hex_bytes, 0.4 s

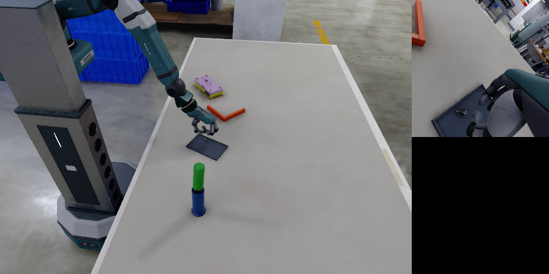R -5 750 863, -2 100 -8, 97 0 -26, 6, tips 18 32 106, 18 61 108, 7 43 74. Base. Camera 1551, 0 66 75, 100 0 0

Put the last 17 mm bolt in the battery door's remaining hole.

85580695577F71C6E6F10800800800800800800800800800800800800
